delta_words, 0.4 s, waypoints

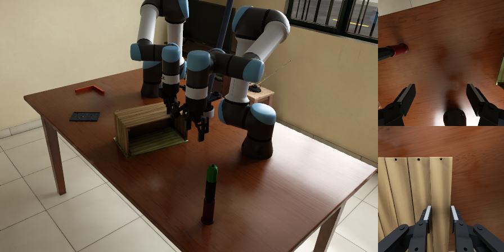R -53 696 1360, 1 100 1, 50 0 -86, 30. L 48 615 1042, 1 100 1, -50 0 87, 84. Camera 1638, 2 49 87, 100 -4 0

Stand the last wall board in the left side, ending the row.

R right 0 tipaway 0 open 14 L tipaway 0
